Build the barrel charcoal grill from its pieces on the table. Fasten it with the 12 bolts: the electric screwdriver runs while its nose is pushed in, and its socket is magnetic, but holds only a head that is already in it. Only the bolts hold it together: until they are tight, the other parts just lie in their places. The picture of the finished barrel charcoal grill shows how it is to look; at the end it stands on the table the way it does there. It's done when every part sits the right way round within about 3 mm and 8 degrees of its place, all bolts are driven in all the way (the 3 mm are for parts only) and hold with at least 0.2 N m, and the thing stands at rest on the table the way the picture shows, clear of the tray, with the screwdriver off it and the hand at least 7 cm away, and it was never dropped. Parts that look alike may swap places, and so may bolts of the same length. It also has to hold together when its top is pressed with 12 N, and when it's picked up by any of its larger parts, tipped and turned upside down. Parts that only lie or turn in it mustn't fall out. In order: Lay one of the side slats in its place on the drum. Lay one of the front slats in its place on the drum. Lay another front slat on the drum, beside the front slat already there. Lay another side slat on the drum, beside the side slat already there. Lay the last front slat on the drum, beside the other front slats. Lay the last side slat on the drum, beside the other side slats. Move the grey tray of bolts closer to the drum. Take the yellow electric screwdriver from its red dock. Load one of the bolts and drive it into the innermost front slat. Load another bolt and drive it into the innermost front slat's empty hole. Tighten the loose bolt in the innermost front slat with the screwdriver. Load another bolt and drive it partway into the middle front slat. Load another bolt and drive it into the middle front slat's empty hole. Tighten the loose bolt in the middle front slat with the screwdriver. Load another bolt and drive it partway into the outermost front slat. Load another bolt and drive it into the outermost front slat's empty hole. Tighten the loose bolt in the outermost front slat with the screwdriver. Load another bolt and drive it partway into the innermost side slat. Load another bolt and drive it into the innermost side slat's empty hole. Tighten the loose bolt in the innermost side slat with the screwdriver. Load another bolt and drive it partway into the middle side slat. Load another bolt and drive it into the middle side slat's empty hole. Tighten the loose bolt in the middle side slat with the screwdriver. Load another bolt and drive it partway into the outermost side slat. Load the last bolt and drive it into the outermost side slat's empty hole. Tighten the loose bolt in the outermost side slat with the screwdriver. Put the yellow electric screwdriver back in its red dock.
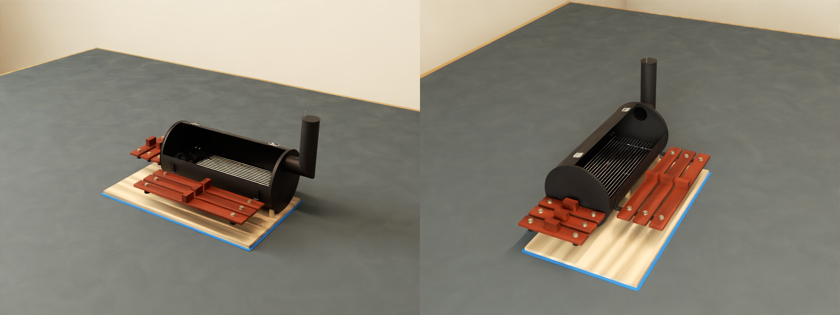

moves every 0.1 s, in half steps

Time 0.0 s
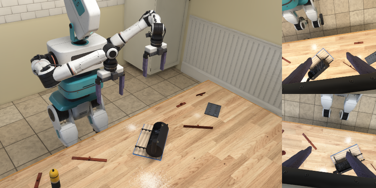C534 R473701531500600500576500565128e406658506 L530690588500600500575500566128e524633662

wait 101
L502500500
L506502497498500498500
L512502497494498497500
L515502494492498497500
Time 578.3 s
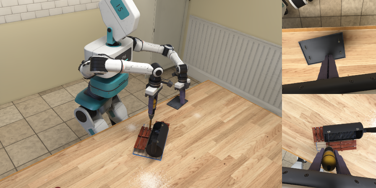C534 R529732548500600499452499412036e459650527 L592775634513599488568500574002e564710714

hold
R500498500
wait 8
R502500500
hold
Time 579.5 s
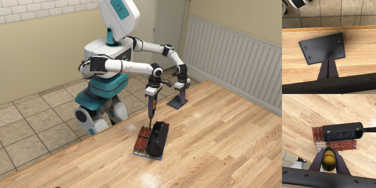C534 R529732548500600499452499412036e459651527 L592775634513599488568500574002e564710714

hold
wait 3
R500502500
R498502500
R498504500
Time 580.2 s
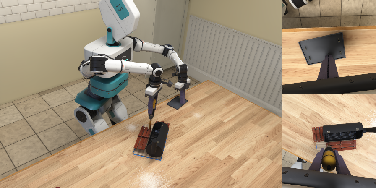C534 R529732548500600499452499412036e459651527 L592775634513599488568500574002e564710714

R500504498
R502504496
hold
R504504498
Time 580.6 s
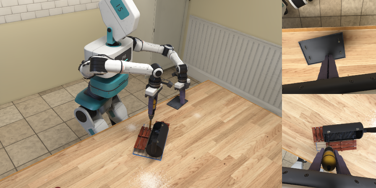C534 R529732548500600500452500412036e459651527 L592775634513599488568500574002e564710714

R504504502
R502504504
R501502506
R498502504
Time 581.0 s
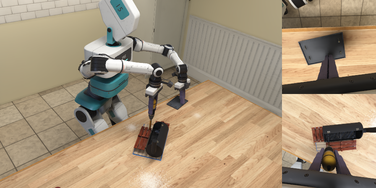C534 R530732548500600498452498412036e460651528 L592775634513599488568500574002e564710714

R496502502
R496502500
R498504498
R500504496
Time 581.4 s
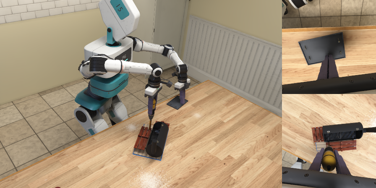C534 R529732548501600499452499412036e459651527 L592775634513599488568500574002e564710714

R502504496
R504502498
R502500502
R500500504
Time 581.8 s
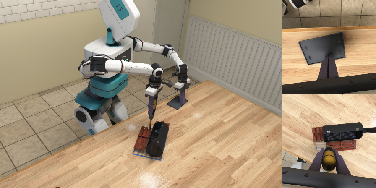C534 R529732548500600499452499412036e459651527 L592775634513599488568500574002e564710714

R500500502
hold
hold
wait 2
R502502502
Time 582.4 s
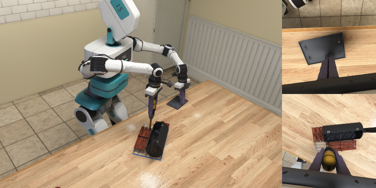C534 R529732548500600499452499412036e459651527 L592775634513599488568500574002e564710714

R502504502
R500506500
R500508500
R500510500
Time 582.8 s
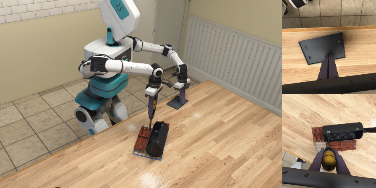C534 R529732548500600499452499412036e460651527 L592775634513599488568500574002e564710714

hold
R500508502
hold
hold
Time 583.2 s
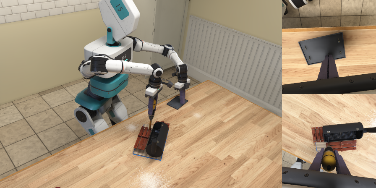C534 R529733548500600498452498412036e460651527 L592775634513599488568500574002e564710714

hold
R500508500
hold
hold
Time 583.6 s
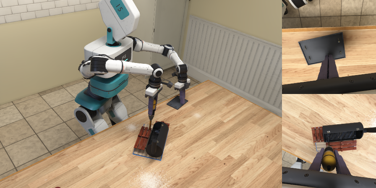C534 R529733548500600498452499412036e460651527 L592775634513599488568500574002e564710714

hold
hold
hold
hold
